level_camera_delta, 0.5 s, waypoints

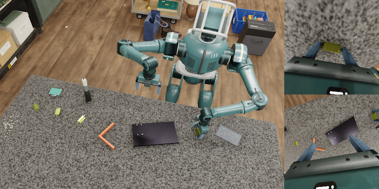R 66 1038 849, 0 100 0, 97 0 -22, 110. L 409 1346 759, -1 100 0, -18 -1 98, 72. Base. Camera 1359, 3 79 62, 100 -3 0

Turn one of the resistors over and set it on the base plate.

R525514497493496488459 L499471499500499500497 B500500500
